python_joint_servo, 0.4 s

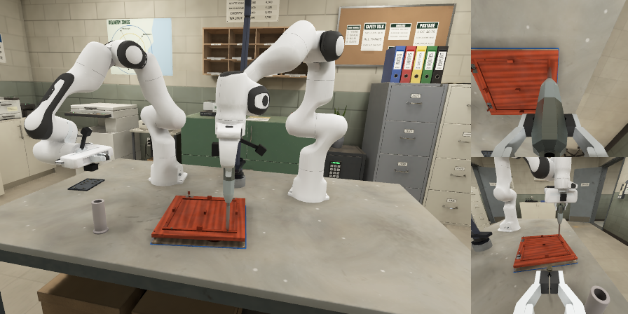R joints -21 19 -14 133 61 109 21, 450 -399 224, 0 100 0, 100 0 0, 2. L joints 4 5 27 127 -3 49 -47, 524 85 246, 0 0 -100, 98 18 0, 34. Camera 1290 263 494, -95 -20 -25, -21 98 3
right.servo_j([-0.359, 0.339, -0.253, 2.325, 1.059, 1.899, 0.375])
right.gripper.move(0.002)
left.servo_j([0.072, 0.086, 0.467, 2.211, -0.050, 0.848, -0.825])
left.gripper.move(0.034)

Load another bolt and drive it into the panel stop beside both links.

right.gripper.move(0.000)
left.servo_j([0.073, 0.097, 0.466, 2.217, -0.058, 0.833, -0.819])
left.gripper.move(0.000)
